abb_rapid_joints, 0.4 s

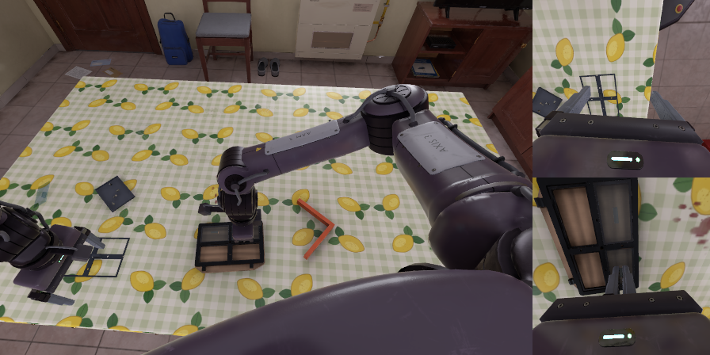R joints 74 23 -107 96 -67 -22 88, 415 -69 31, 9 -2 -100, 95 -29 9, 5. L joints 107 62 -130 114 -64 -3 -161, 402 300 130, 0 0 -100, -87 50 0, 110. Torso joints 767. Base. Head -20 55. Camera 124 -23 707, 54 -20 -82, -34 -94 0
T_ROB_R: MoveAbsJ [73.8,23.4,-107.4,95.5,-67.0,-22.3,87.9], vmax, fine, tool0;
T_ROB_R: g_MoveTo 4.8;
T_ROB_L: MoveAbsJ [107.4,62.2,-130.3,114.4,-64.3,-2.8,-161.3], vmax, fine, tool0;
T_ROB_L: g_MoveTo 110.0;
Set_torso [767.0];
Set_base [0.0,0.0,0.0];
Set_head [-20.1,55.0];

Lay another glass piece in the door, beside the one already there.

T_ROB_R: MoveAbsJ [73.6,23.9,-107.1,95.3,-66.8,-20.8,86.6], vmax, fine, tool0;
T_ROB_R: g_MoveTo 4.5;
T_ROB_L: MoveAbsJ [107.5,62.3,-130.3,114.6,-64.3,-2.9,-161.2], vmax, fine, tool0;
